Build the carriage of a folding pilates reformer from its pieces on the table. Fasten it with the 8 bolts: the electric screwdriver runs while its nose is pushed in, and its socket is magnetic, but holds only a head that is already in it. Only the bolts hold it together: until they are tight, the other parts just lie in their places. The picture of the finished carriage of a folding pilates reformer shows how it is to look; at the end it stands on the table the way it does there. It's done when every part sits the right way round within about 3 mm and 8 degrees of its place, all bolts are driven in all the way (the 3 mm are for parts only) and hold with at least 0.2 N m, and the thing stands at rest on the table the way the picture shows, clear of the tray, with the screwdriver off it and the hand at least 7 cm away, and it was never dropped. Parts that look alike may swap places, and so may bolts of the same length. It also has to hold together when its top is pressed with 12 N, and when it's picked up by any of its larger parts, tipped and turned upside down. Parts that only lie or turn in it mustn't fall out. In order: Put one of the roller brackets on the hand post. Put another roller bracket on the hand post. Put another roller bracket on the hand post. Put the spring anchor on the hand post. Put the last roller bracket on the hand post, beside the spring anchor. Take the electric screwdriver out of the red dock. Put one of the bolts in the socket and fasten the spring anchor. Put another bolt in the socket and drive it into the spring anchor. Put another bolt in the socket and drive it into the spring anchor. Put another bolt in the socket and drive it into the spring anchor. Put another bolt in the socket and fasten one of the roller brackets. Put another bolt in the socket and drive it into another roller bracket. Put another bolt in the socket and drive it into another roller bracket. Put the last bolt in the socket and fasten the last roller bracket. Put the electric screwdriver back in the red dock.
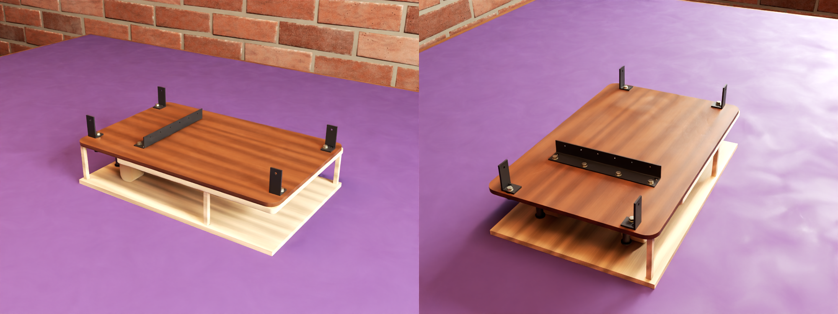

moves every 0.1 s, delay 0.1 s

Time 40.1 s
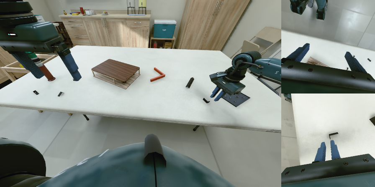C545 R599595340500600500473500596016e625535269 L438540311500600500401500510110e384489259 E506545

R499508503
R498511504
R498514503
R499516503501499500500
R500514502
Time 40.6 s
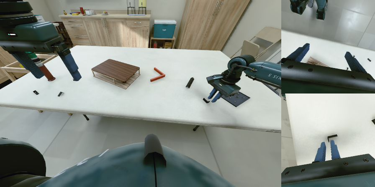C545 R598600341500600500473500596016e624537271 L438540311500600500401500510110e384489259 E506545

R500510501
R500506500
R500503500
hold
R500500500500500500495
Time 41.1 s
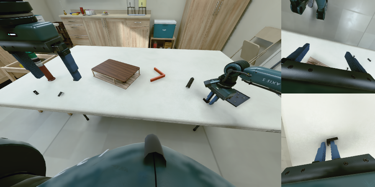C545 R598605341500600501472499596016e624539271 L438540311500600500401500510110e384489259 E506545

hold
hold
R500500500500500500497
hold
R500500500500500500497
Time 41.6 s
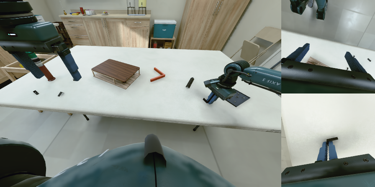C545 R598605341500600501472499596006e624539271 L438540311500600500401500510110e384489259 E506545

hold
hold
hold
R500497500
R500492500500500500504
R498485500
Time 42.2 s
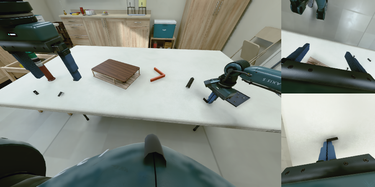C545 R598604341500600501472499596002e624538271 L438540311500600500401500510110e384489259 E506545

R496480500500499501500
R490477501500497502500
R481477502500494504500
R469480503501491506500
R459485502502488508500
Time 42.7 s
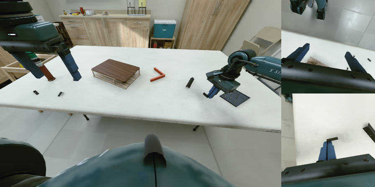C545 R591592342495600501466497594002e623535272 L438540311500600500401500510110e384489259 E506545

R453487502502486509500
R451488502503485509500
R452488503504485510500
R452488503504486510500e490498513
R452488503504486509500 Le500500500
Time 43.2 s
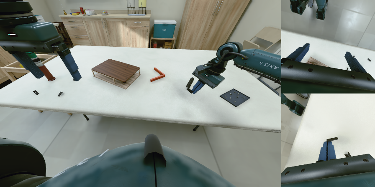C545 R566585343478597503444485581002e619535278 L438540311500600500401500510110e384489259 E506545

R452487504505486509500
R452486505506486510500
R452487504506486510500
R451486504507487509500
R450487504507487509500
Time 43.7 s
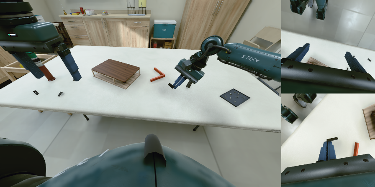C545 R539578345460592505428466561002e612534287 L438540311500600500401500510110e384489259 E506545

R451488504508487510500
R452487503508487510500
R452485502509487509500
R452485502509488509500
R452486503510489509500
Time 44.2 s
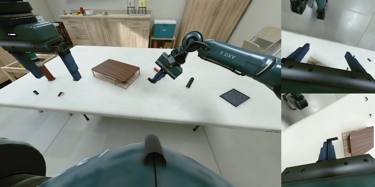C545 R511570347444582506424446535002e601537296 L438540311500600500401500510110e384489259 E506545

R452486504510489509500
R456486504510490508500
R462488503509491507500e479500510
R473492502506494505500 Le500500500
R483495501504496503500
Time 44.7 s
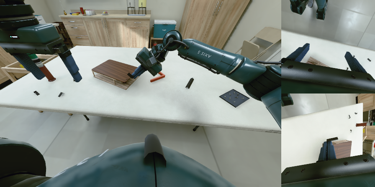C545 R488565348431572507429431510002e588540303 L438542311500600500401500510110e384490259 E506545

R492498501502498502500
hold
R500500500
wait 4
L499500500500498499500
L498499501500495499500
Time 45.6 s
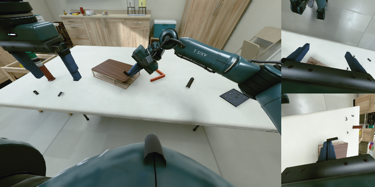C545 R485562349429570507430429507002e585540305 L438540311500600500401500510110e384489259 E506545

L497499502501493499500
L496498502501491498500
L494498502501488497500
L493498503501485496500
L493498503501483495500
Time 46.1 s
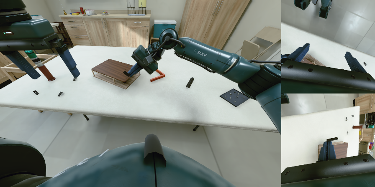C545 R485562349429570507430429507002e585540305 L436539312504600502400504495110e382490257 E506545

L492498503501481494500
L491498504500478494500
L490498505499476493500e491513494
Re501496500 L490498505499475492500
L489499505499473491500
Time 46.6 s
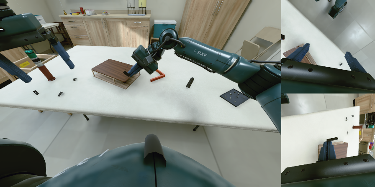C545 R485562349429570507430429507002e585540305 L431538314514599506411515457110e378496253 E506545

L490499505498472490500
L490500506496471490500e489517494
L490501506495469489500
L490502506494468487500
L491502506492469486500e490522497
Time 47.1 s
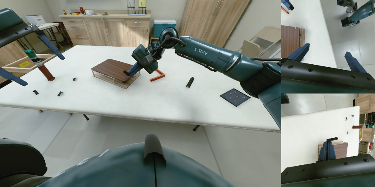C545 R485562349429570507430429507002e585538305 L426538317529595512451525416110e372505248 E506545

L493503508490469486500e491523500
L495505509489468486500e492524501
L496505509487468485500e493525502
L498505509486469484500e494525504
L500506510484470484500e495525506
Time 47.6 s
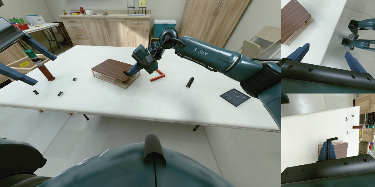C545 R485562349429570507430429507002e585538305 L422539321546587517515511402110e367518248 E506545

L502506511482470484500e496524509
L505507512480471484500e497524511
L508506512480473484500e499523513
L511506513478475485500e500522515
L513505513477476486500
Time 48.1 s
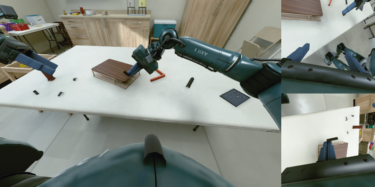C545 R485562349429570507430429507002e585538305 L424543327562576518561468428110e366531253 E506545

L515505514476477487500e503517519
Re500503500 L518505513475478487500e504514519
L520503513475479488500e505512520
L521502512474481490500e507512523
L523500512474482492500e508509524
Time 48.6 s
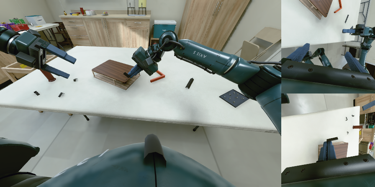C545 R485564349429570507430429507002e585540305 L433547335573567514568429482110e368543264 E506545

L525500511474483493500
L525500511475484494500e509504523
L525500510475485496500
L526498508476486497500e511499522
L526498507477487498500
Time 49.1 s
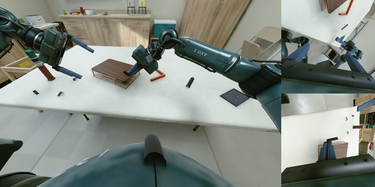C545 R485562349429570507430429507002e585539305 L446545341578562506555427539110e373545278 E506545

L525498506478487500500e511495520
L524499505479487501500
L524497504480488501500e511493518
L523497504481489502500
L521497504483489503500
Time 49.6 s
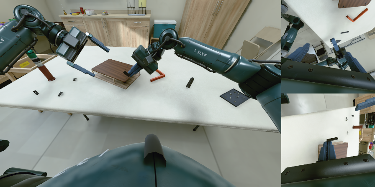C545 R485562349429570507430429507002e585539305 L460545344578563498540451578110e379543289 E506545

L519498502484489503500e510490513
L517498502486490503500
L516498502488491504500
L515499501489491504500e509491510
L513499500490492503500
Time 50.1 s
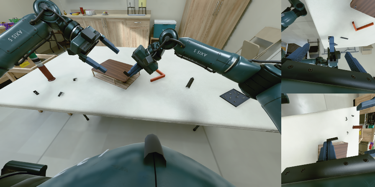C545 R485562349429570507430429507002e585540305 L471544346575566494526479594110e385539297 E506545

L511499500491493503500
L509500501492494503500
L508499501494495502500e505492504
L506499500496496502500
L505498500497497502500
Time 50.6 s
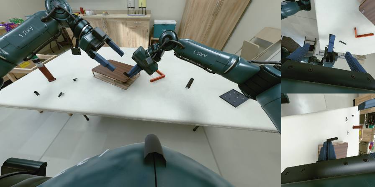C545 R485563349429570507430429507002e585540305 L477544346572569493514496599110e389535300 E506545

L503499500498498501500
hold
L500500500500499500500
hold
hold
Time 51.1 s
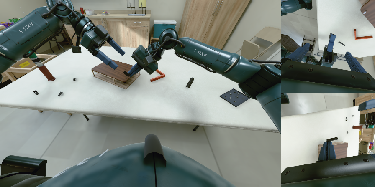C545 R485562349429570507430429507002e585540305 L478543346571570493510500600110e390534301 E506545

hold
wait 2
L500501500500500500495
L498503501
L496506501500501500495
L495511501
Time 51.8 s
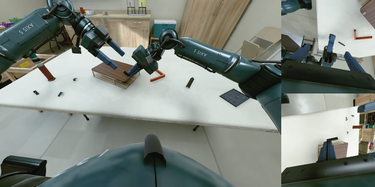C545 R485562349429570507430429507002e585540305 L478544346571570493510500600101e390534301 E506545

L496516500500500500495
L499517500
L502516500500500500495
L504512500
L504507499500500500495
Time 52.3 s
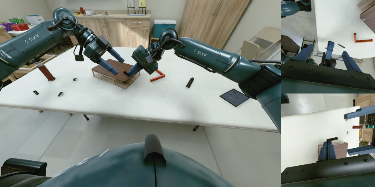C545 R485562349429570507430429507002e585540305 L477552346571570493510500599090e388537300 E506545

L503503500
L501501500500500500495
hold
L500499500500500500495
hold
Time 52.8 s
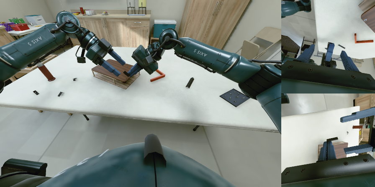C545 R485562349429570507430429507002e585540305 L478553346571570493511500599076e388538300 E506545

L500500500500500500495
hold
L500500500500500500495
hold
L500500500500500500495
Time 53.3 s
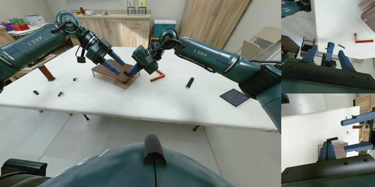C545 R485562349429570507430429507002e585540305 L478553346571570493511500599065e388538300 E506545

hold
L500500500500500500495
L501501500
L503503499499500501495
L505505499
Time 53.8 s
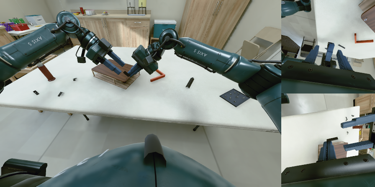C545 R485562349429570507430429507002e585540305 L478553346571570493510500599051e388538300 E506545

L507506499500500501495
L507508498
L507507499500500500495
L505505500
L503504500500500500495
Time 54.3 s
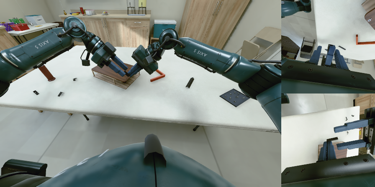C545 R485562349429570507430429507002e585540305 L482557346570571492510501599040e390539301 E506545

hold
L500501499500500500495
hold
L500500500500500500495
hold
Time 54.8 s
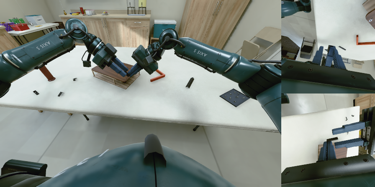C545 R485562349429570507430429507002e585540305 L482558345570571492511500599026e390539301 E506545

L500500500500500500495
hold
L500500500500500500495
hold
L500500500500500500495
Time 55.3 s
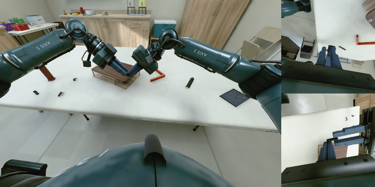C545 R485562349429570507430429507002e585540305 L482558345570571492511501599015e390539301 E506545

hold
L500500500500500500497
hold
L500500500500500500497
hold
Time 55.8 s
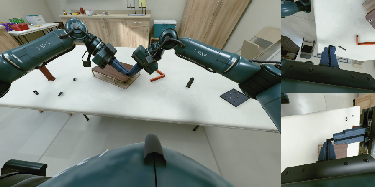C545 R485562349429570507430429507002e585540305 L482558345570571492511500599002e390539301 E506545

hold
hold
hold
L500500500500500500504
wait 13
R500500500500500500514
R500500500500500500508
hold
hold
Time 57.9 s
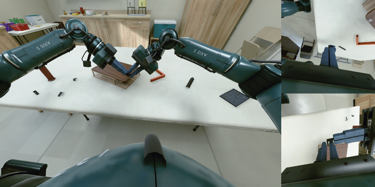C545 R485562349429570507430429507009e585540305 L482558345570571492511500599001e390539301 E506545

R501499500 L499499501
R503497500 L498498502500500501500
R507493500 L497499505502501504500
R512488499 L495502511504504508500
R515485498 L494506518506506513500
R516484498 L495512525507508518500
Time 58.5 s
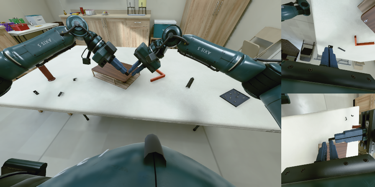C545 R488559349429570507430429507009e587538304 L481558348565576493513498599001e392537303 E506545

R514485499 L495516530508510522500
R510490500 L496518532509512524500
R506494500 L496519532508512524500
L495519532507512524500
L494519529506511522500
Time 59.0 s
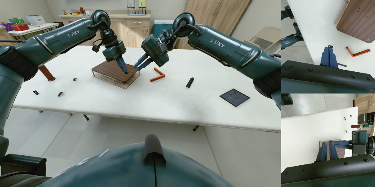C545 R494553348429570507430429507009e591536302 L478566364529596495534494594001e410530314 E506545

L495519523504509517500
L496520516503506512500
L498520509502503507500
L499517504
L500512501
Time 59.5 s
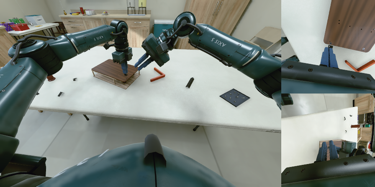C545 R494553348429570507430429507009e591536302 L476577375500600500549500587001e425530319 E506545

L500508500
hold
hold
hold
hold
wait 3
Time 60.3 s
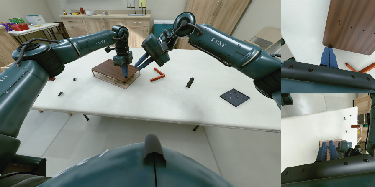C545 R494553348429570507430429507009e591536302 L476581375500600500549500587001e425531320 E506545

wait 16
L499501501
L499503501500501501500
L499505501
L499506500
L499505500
L499504500
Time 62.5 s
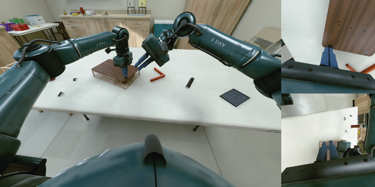C545 R494553348429570507430429507009e591536302 L475583376499600500549500587001e425532320 E506545

hold
L500502500
L500502500
L500502500
L500502500
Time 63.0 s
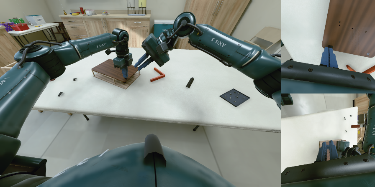C545 R494553348429570507430429507009e591536302 L475584376499600500549500587001e425533320 E506545

L500503500
R500500500
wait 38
L500502501500500500515
L500502501500500500509
L500502500
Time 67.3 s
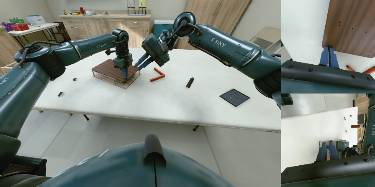C545 R494553348429570507430429507009e591536302 L475585376499600500549500587009e425533320 E506545

hold
hold
L500498500
L500494500
L499488500
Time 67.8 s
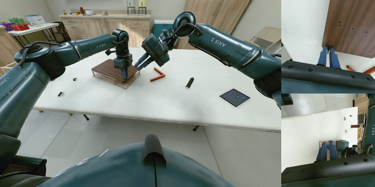C545 R494552348429570507430429507009e591536302 L475584375499600500549500587010e425533320 E506545

L499482499500501500506
L495481493500505500500
L490484487500512500500
L483492478499519500500
L478500470499525500500
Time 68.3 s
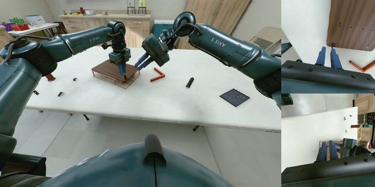C545 R494552348429570507430429507009e591536302 L472576371499600500560500580016e421529318 E506545

L474506465500530500500
L472508463500532500500
L471509463499533500500e460503477
L472510462499533500500
L473510461499533500500
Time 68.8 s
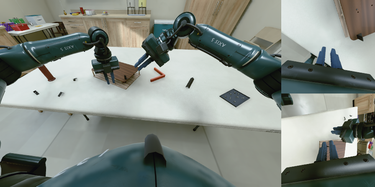C545 R494553348429570507430429507009e591536302 L457579352500600501594500534016e399531308 E506545

L474510461499533500500
L474510462499533500500
L473510462499533500500
L475509464499530500500
L478508469499527500500
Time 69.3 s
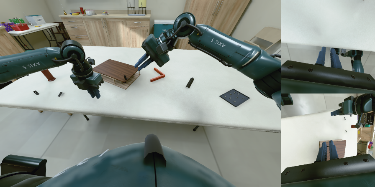C545 R494553348429570507430429507009e591536302 L442585331500600501596500472016e381535291 E506545

L483506477499521500500
L488504484499514500500
L493502491499507500500
L497501497
hold
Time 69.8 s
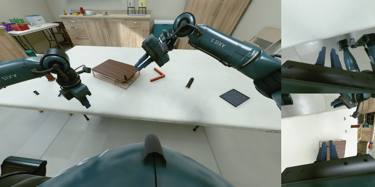C545 R494553348429570507430429507009e591536302 L435587321501600500584500446016e373537279 E506545

L500500500500500501500
hold
hold
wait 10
B500501500
B501503500
